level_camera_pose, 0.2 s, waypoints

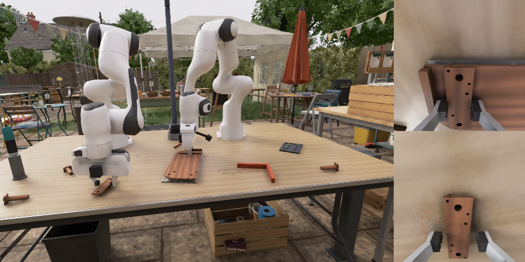R -345 358 677, -1 100 0, 100 1 -7, 48. L -42 347 966, 0 100 0, -10 0 -99, 32. Camera 380, -1 25 97, 100 3 0
R414589419499600500600501493048 L489587491500600500490500401032

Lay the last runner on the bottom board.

R413590419 L489587491500600500490500401000
